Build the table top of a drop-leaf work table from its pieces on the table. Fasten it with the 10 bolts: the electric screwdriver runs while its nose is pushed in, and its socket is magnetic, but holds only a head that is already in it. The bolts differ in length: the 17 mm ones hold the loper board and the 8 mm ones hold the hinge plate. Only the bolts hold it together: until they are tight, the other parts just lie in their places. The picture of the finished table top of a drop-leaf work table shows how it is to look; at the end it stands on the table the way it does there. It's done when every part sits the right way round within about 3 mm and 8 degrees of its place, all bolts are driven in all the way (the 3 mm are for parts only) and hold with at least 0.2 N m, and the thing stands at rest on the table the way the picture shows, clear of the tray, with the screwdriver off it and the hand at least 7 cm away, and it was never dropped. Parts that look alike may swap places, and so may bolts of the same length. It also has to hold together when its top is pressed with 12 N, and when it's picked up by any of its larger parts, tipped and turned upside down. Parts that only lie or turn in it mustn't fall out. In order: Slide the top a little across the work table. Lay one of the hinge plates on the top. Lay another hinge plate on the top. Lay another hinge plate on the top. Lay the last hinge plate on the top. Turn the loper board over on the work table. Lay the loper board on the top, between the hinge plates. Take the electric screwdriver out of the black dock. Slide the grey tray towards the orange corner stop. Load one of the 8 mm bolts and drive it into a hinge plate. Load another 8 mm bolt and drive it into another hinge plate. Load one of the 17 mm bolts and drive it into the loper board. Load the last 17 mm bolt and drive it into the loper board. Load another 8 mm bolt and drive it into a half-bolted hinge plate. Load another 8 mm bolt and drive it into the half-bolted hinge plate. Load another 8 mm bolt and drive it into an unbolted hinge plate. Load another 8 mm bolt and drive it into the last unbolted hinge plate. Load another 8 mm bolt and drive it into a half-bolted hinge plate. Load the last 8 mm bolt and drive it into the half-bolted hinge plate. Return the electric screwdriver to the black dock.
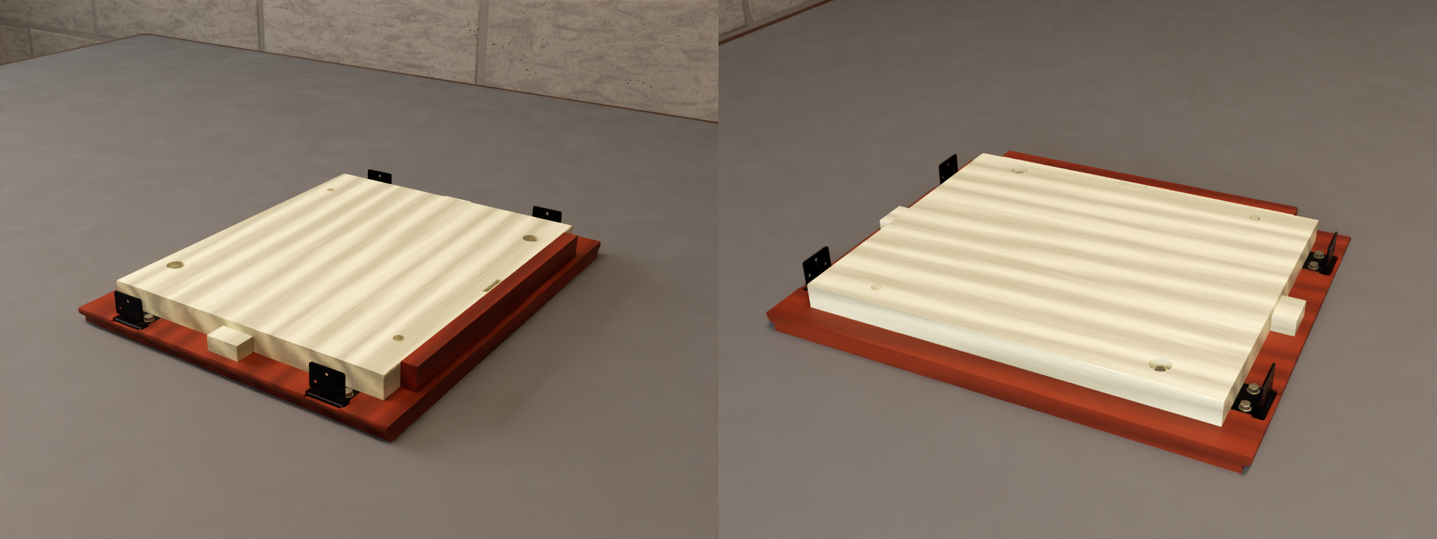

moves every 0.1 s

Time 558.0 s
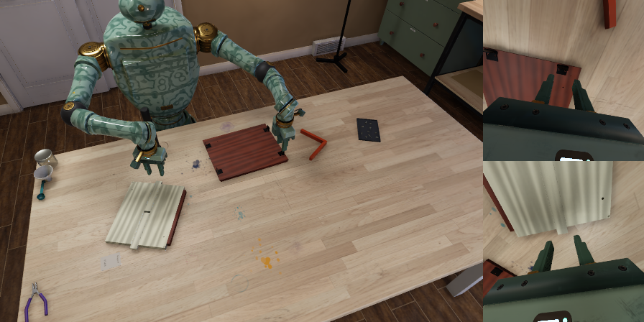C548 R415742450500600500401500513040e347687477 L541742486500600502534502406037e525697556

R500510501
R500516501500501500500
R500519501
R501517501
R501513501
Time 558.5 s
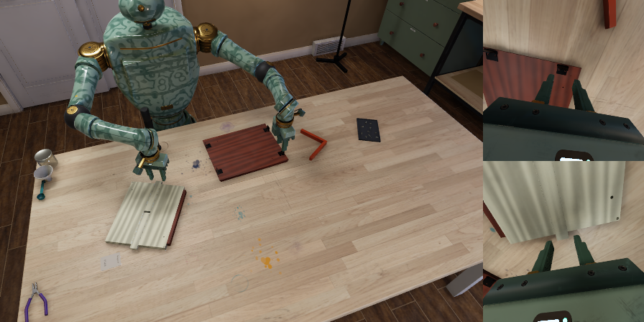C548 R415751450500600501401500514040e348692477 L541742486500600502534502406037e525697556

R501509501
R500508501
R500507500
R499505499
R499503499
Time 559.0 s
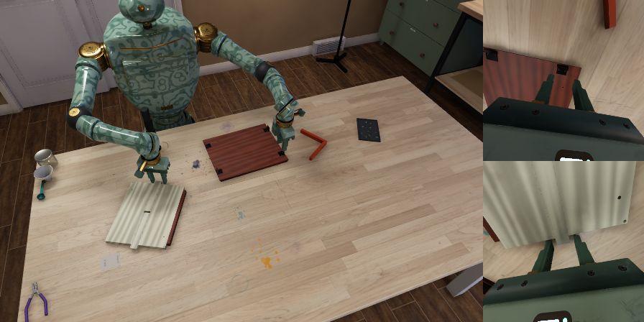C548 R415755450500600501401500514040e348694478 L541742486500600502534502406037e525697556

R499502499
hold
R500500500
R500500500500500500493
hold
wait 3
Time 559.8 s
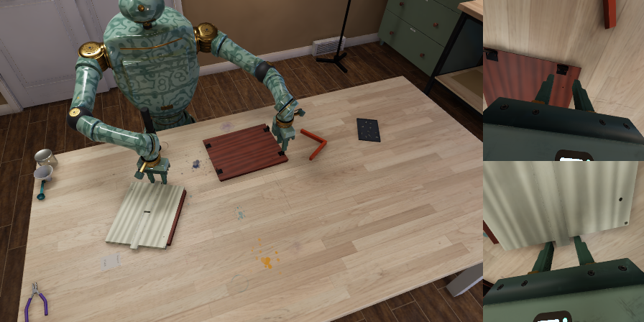C548 R415755450500600501401500514040e348695478 L541742486500600502534502406037e525697556

hold
R499499500500500500493
hold
R500499501499500500493
hold
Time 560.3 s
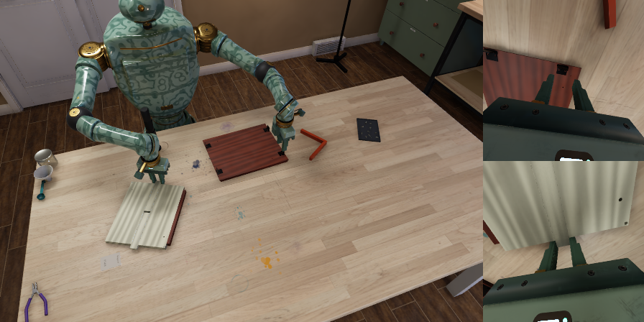C548 R415755449500600500401500514024e348695478 L541742486500600502534502406037e525697556

hold
hold
R500499501500500500493
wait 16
R500498501
R500496501
R500491501
R500484501
R500476501
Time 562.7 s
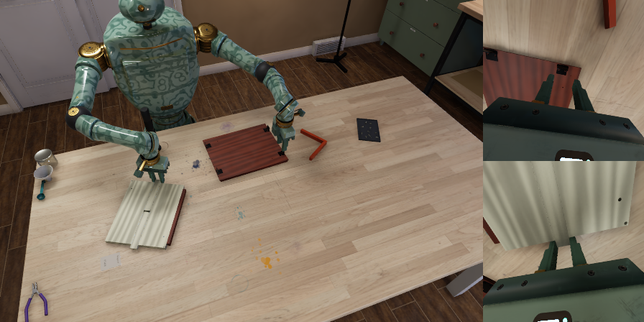C548 R415753449500600500401500514024e348693478 L541742486499600502534502406037e525697556

R500467502500500500500
R500462503
R500459503
R500456503
R500455504
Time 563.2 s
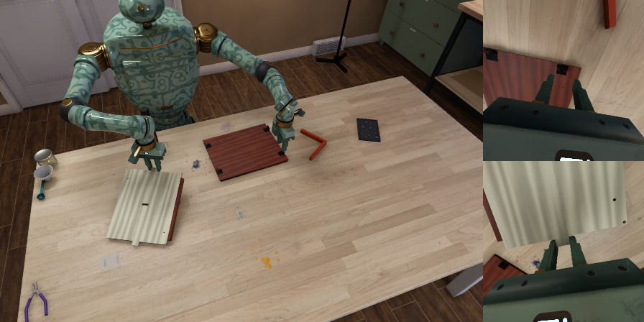C548 R415733450500600501401500514024e347682476 L541742486499600502534502406037e525697556

R500451505
R500450506
R501451506
R501454507
R501457508
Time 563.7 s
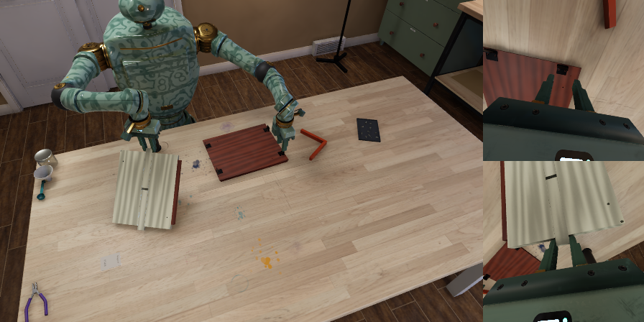C548 R416709453500600501401500514024e348666476 L541743486499600502534502406037e525697556

R501460509
R501464510
R501468510
R501472510e503488503
R501475511
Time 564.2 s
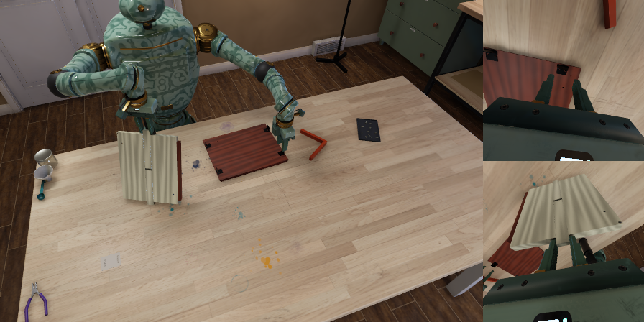C548 R416691458500600501401500514024e349655478 L541743486499600502534502406037e525697556

R502480511
R502483512
R503486512500502499500
R506490510500505499500
R511493507501509499500
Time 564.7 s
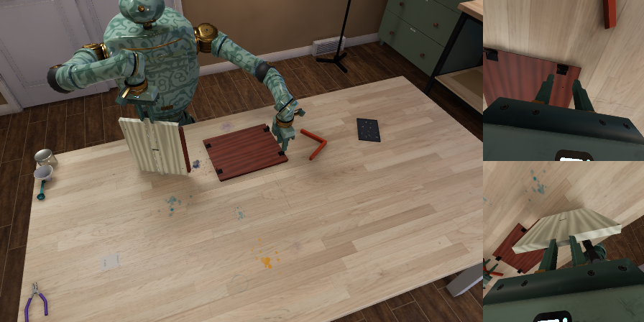C548 R418684463501600501401501517024e350652480 L541742486500600502534502406037e525697556

R516496504502513498500
R520497503503516497500
R521498502503517497500
R521498502503517497500
R521498502504517497500
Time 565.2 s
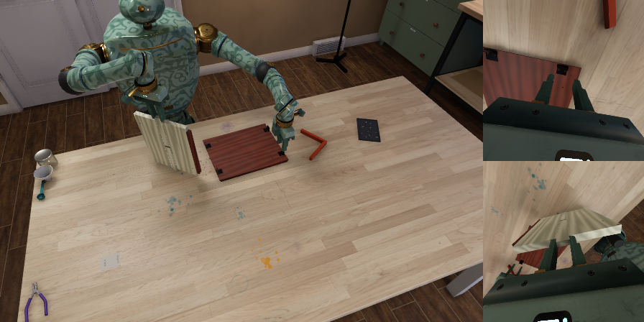C548 R428683464507600505411503545024e359654480 L541743486500600502534502406037e525697556

R522498501504518497500
R522498501503518497500
R521497501503517497500
R521497501504517497500
R521498501504518497500
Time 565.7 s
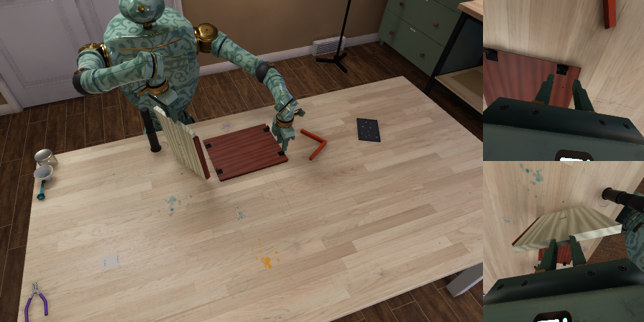C548 R440683464514599509431503572024e369657482 L541742486500600502534502406037e525697556

R521498501503518496500
R521497501503517496500
R521497501503517497500
R517498500503516497500
R508500498502513497500
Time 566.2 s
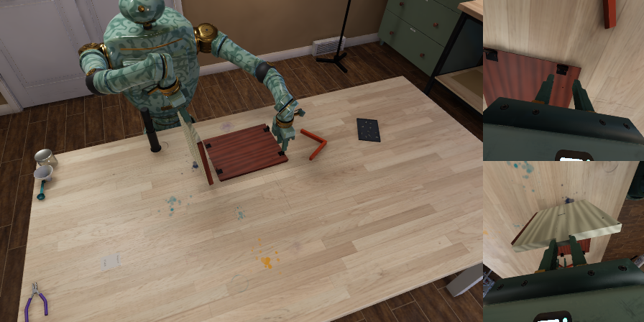C548 R451683464522597509458501591024e378659485 L541743486499600502534502406037e525697556

R493502495502508498500
R480503492501504499500
R471503490
R466502489
R463504488
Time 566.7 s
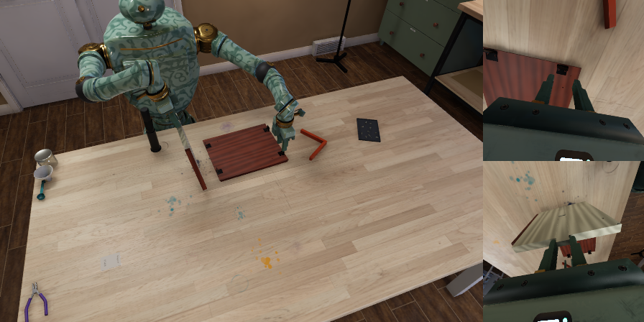C548 R441686459525596508466501594024e367664480 L541742486499600502534502406037e525697556

R459506486
R456510485e463514492
R456512485
R457515485
R457518485
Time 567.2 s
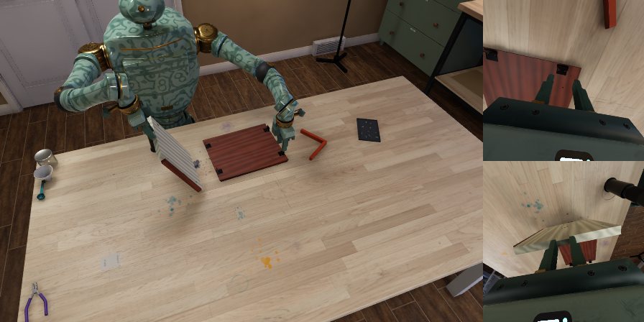C548 R419692451525596509466501594024e347671476 L541743486499600502534502406037e525697556

R458522486
R461524486
R463527487
R465529488
R466532489
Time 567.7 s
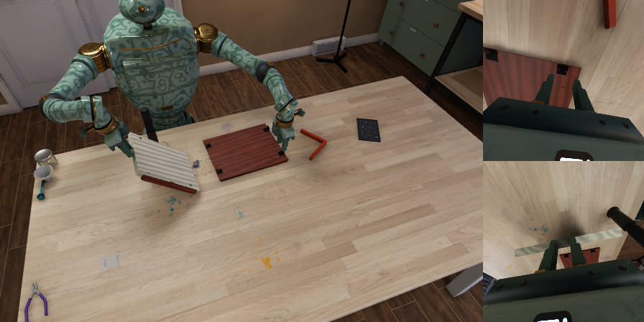C548 R398707443525596509466500594024e329680477 L541742486499600502534502406037e525697556

R468534490
R471536491
R475538492
R479538493
R482537494
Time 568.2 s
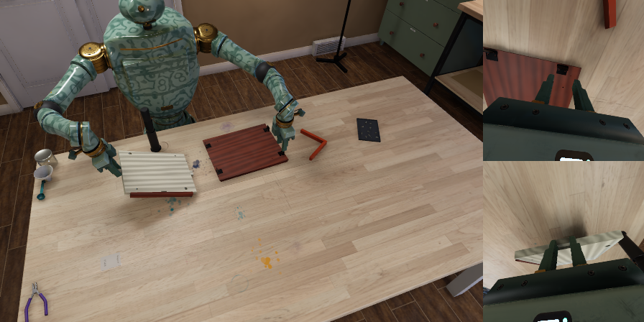C548 R384728438525596509466500594024e319690482 L541742486499600502534502406037e525697556

R484538495
R487533496
R490528497
R493525498
R495524499
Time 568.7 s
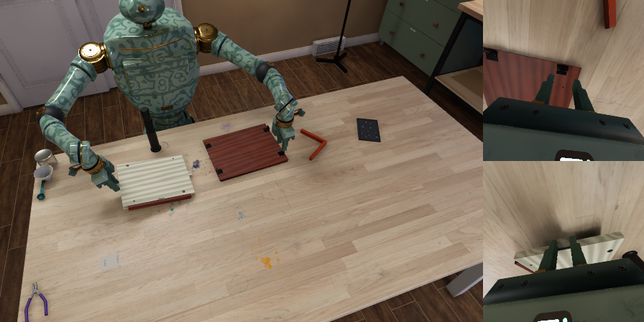C548 R378746436525596509465500594024e316698485 L541742486499600502534502406037e525697556

R496522500
R497515500
R497510500
R498507500
R499506500
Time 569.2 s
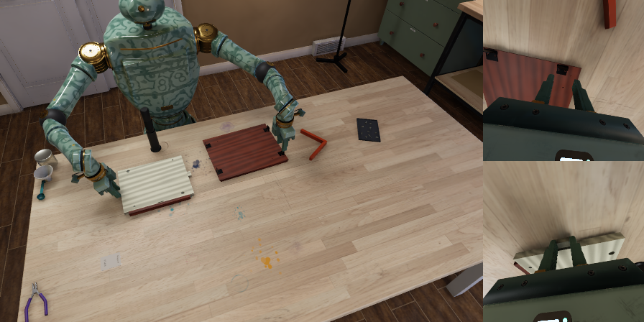C548 R377754435525596509466500594024e316702486 L541742486500600502534502406037e525697556

R499505501
R499503501
hold
hold
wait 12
R500503501500500500516
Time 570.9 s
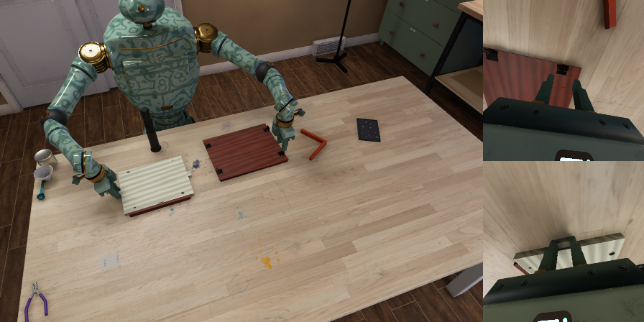C548 R377756435525596509466501594024e317703486 L541742486499600502534502406037e525697556

hold
hold
hold
R500498501
R499496500
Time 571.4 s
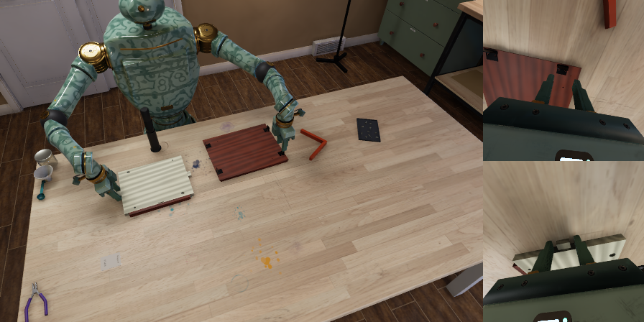C548 R377757436525596509466500594040e317703486 L541742486500600502534502406037e525697556

R498493500500500501500
R497488500500500502500
R497484499498500504500
R496482499497500508500
R496481499496500511500
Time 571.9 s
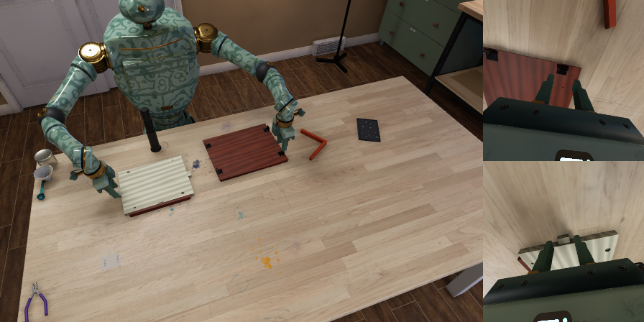C548 R376750435518598506466500594040e316699485 L541742486500600502534502406037e525697556

R496481499495500513500
R497483499495500512500
R498488500497500509500
R499494500499500505500
R499497500
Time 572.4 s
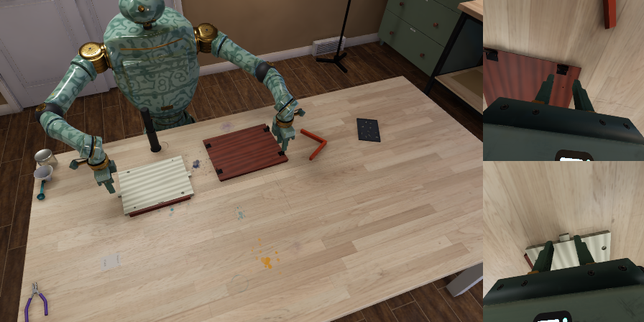C548 R374743434501600500466501594040e319692482 L541742486500600502534502406037e525697556

hold
hold
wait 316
L500499500500500500504
L495498499
R500500501 L488497498500500500503
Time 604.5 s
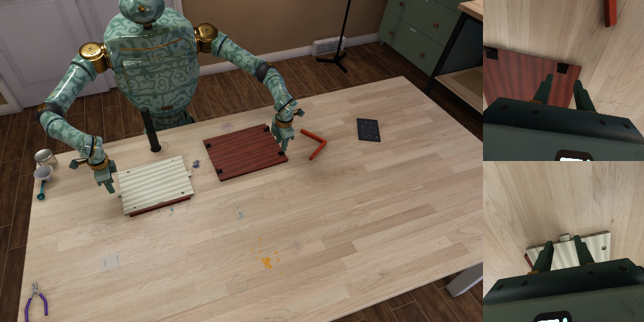C548 R374743434501600500466500594040e319692482 L539742485500600502534502406040e525697555

L477495495499500501500
R501500501 L466493492499500502500
L458493489500500502500
R501501500 L454494488500500502500
R501501500 L452495487500500502500
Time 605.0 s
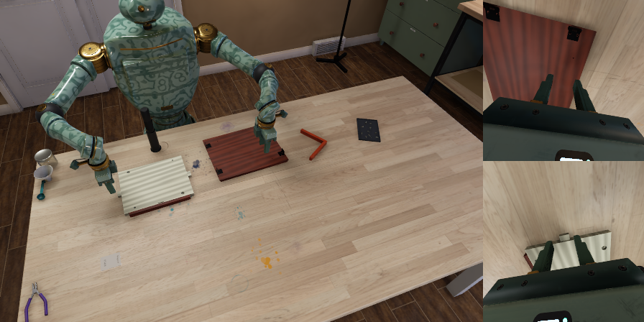C548 R375744434501600500466500594040e319692482 L519739480497600501534502406040e523697552

R501501501 L452497488499500502500
R501501501 L452498488
R501501502 L452499488500500502500
R502500501 L451499488
R501500501 L451500489
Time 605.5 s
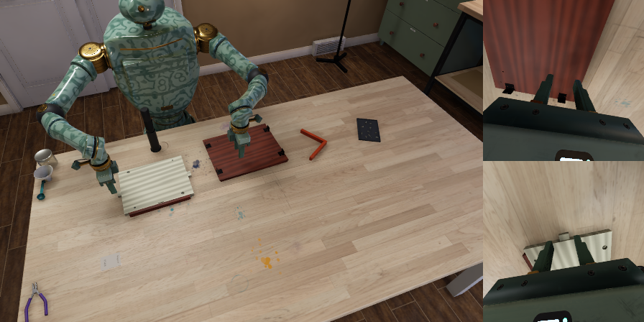C548 R376744435501600500466500594040e320693482 L493739473495600501534503406040e516697543

R501500501 L452501489
R501501501 L453502488
R502501501 L453504488500500499500e473504479
L453505489
R501500501 L454506489499500499500
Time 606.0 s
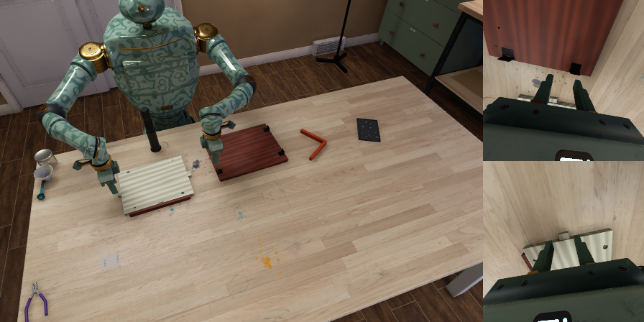C548 R376745435501600500466500594040e320693482 L468741467496600502534503406040e503698532

R501501501 L455506489499500499500
R501501501 L457507489
R501500501 L457509489499499499500
L467508492499499498500
R501500501 L478505495
